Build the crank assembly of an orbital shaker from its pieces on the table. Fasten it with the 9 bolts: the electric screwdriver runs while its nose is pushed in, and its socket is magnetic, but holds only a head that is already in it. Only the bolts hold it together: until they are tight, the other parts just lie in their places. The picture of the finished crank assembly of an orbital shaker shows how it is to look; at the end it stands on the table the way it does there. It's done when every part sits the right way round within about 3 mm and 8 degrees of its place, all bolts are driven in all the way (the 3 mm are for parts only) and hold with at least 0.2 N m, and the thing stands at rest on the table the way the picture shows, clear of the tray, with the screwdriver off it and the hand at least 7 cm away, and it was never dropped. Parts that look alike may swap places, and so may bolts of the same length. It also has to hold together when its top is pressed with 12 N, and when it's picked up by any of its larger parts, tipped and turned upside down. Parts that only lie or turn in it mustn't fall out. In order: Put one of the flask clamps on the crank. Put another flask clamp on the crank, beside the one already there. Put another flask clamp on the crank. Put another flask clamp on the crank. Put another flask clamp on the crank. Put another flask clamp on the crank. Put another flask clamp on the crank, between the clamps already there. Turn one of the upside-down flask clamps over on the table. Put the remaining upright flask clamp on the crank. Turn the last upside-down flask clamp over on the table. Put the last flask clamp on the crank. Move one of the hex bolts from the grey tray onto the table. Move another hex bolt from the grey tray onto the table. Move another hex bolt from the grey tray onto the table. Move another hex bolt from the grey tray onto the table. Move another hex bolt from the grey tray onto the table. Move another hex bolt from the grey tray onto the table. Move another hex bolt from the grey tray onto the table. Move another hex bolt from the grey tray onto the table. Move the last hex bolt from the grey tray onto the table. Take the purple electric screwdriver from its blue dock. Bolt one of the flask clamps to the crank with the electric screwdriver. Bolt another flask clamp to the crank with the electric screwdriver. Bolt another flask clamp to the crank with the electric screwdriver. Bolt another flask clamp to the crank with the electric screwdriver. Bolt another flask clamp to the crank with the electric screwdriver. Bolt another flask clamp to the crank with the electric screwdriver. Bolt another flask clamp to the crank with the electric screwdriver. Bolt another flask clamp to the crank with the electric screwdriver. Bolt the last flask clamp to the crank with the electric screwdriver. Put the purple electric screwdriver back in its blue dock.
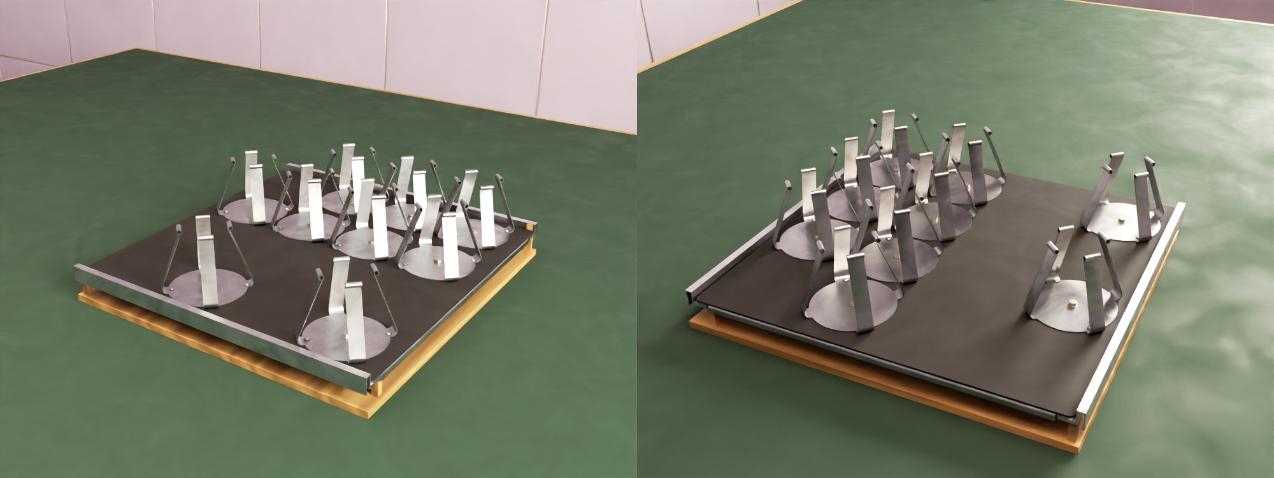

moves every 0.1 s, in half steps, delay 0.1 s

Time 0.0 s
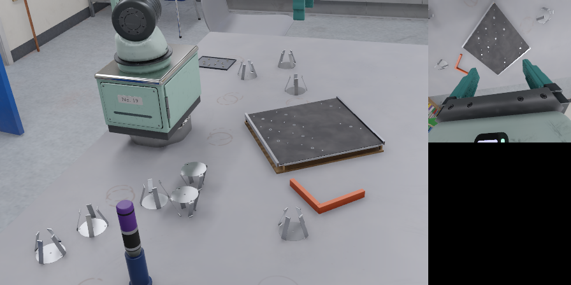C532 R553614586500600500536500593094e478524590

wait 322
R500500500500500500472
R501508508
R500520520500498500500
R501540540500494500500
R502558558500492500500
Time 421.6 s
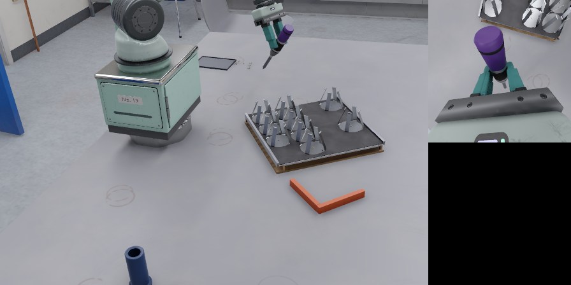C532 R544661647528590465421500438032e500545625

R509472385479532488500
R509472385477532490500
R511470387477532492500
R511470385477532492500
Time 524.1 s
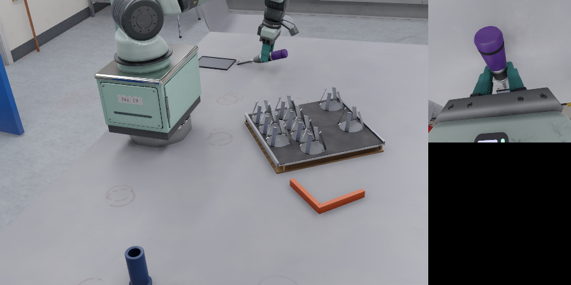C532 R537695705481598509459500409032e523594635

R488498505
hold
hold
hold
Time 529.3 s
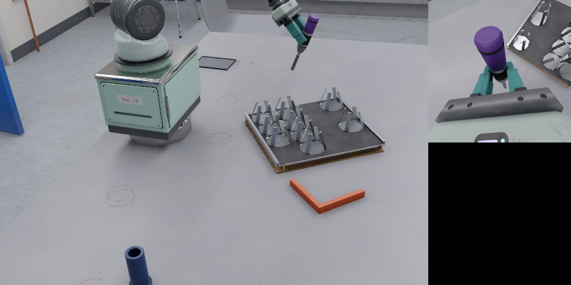C532 R566655643555576465446500416032e498545629

R540462401484506477500
R541464405484508479500
R541470405484508479500
R537482413484506479500
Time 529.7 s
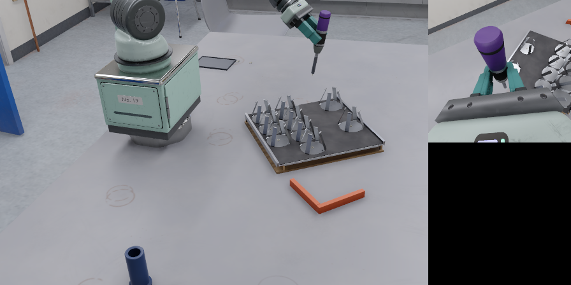C532 R574648623564562455442500418032e497543627

R529508432487504485500
R517530455491504491500
R508548475496502494500
R505552490
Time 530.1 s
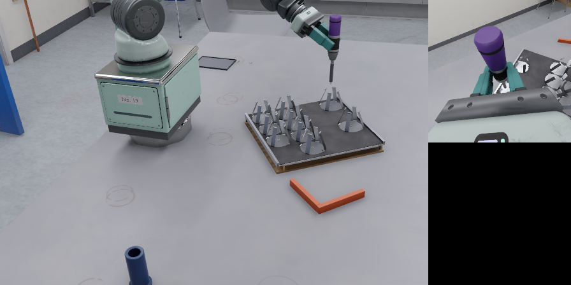C532 R580649609568551448439500421032e502548627

R502544496
R500530500
hold
R500504502
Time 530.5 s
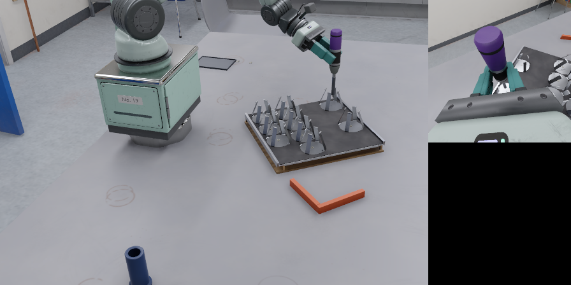C532 R581658607569550447439500421032e507555629

hold
hold
hold
hold
hold
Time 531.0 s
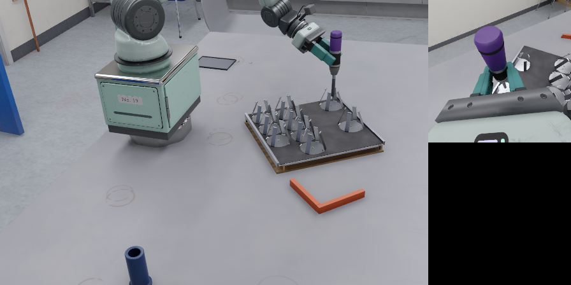C532 R581658607569550447439500421032e508555629

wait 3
R498504500
R496516502
R496528504
R498526504
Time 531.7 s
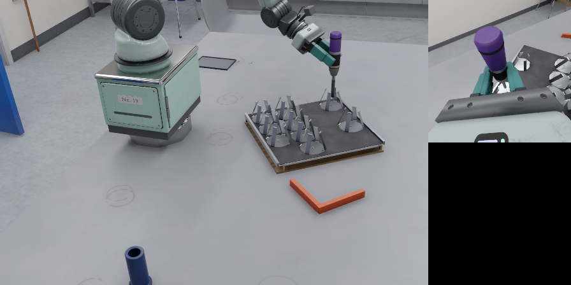C532 R581661607569550447439500421032e509557630

R498522502
R498516500
R498514500
hold
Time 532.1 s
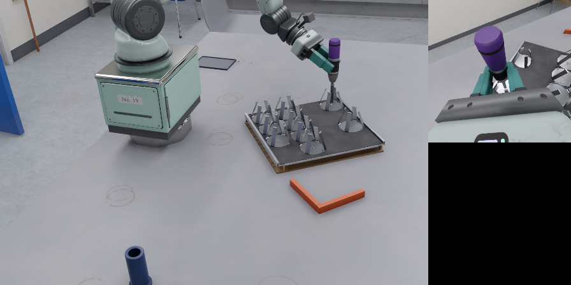C532 R580665608569550447439500421032e511560631

hold
R500498500
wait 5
R500500500
R500502500
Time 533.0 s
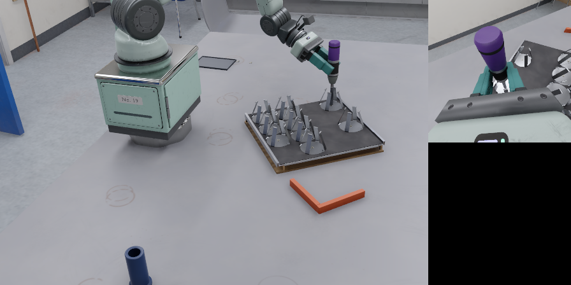C532 R580666608569550447439500421032e511561631

R498504498
R496504496
R500504496
R504504498
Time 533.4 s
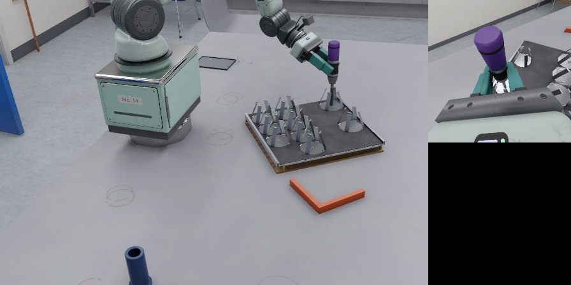C532 R580666607569549447439500421032e511561632

R504504502
R502502504
R498502504
R496502504
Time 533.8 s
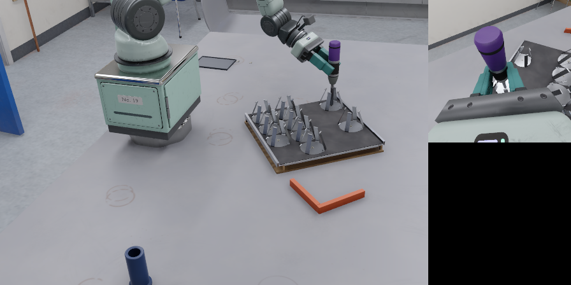C532 R581666608569550447439499421032e511561632

R494502500
R496504496
R500504494
R504502496
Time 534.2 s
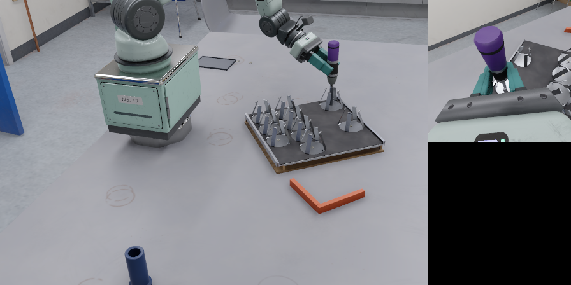C532 R580666607569549447439500421032e511561632

R504500500
R504500502
R502502502
R500502500
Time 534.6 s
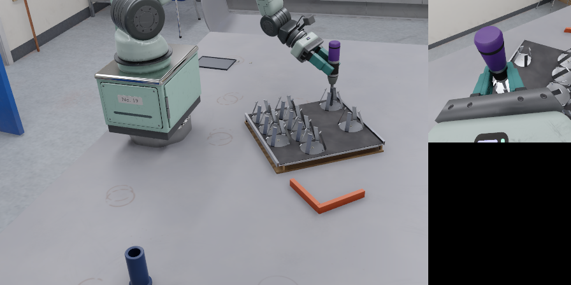C532 R580666608568550447439499421032e511561631

hold
R500500500
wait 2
Re507502489
hold
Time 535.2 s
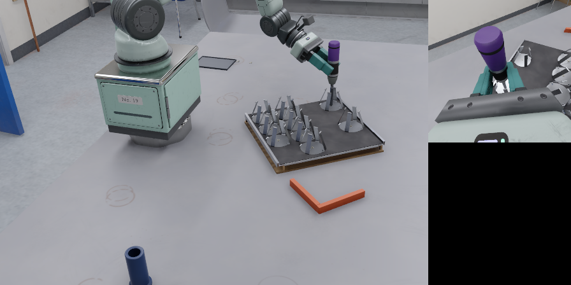C532 R580666607569550447439500421032e511561631

hold
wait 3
R500504500
R500506500
hold
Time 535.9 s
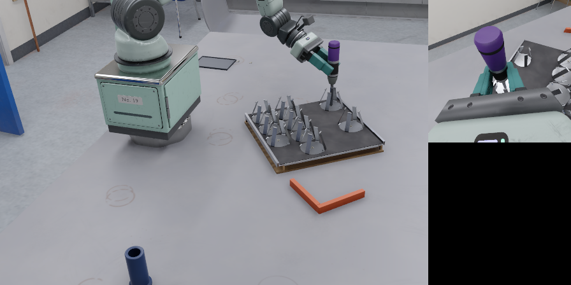C532 R580666608569550447439500421032e512561630

hold
R500506500
hold
hold
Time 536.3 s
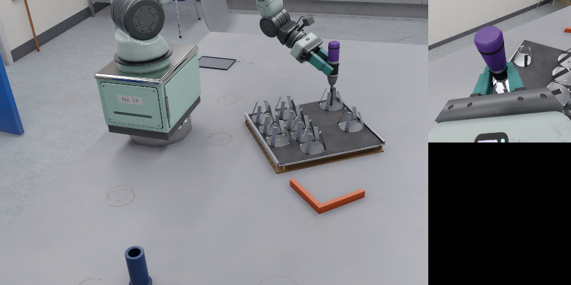C532 R580667608569550447439500421032e512561630

hold
hold
hold
R502506500
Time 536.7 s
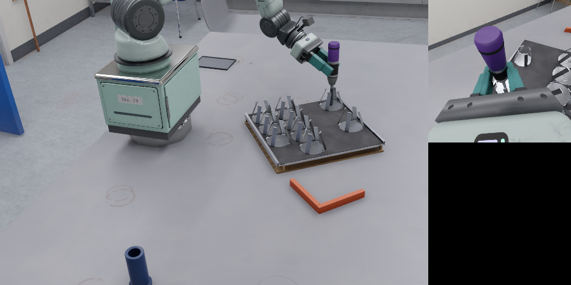C532 R580667608569550447439500421032e512561631

hold
hold
R500506498
hold
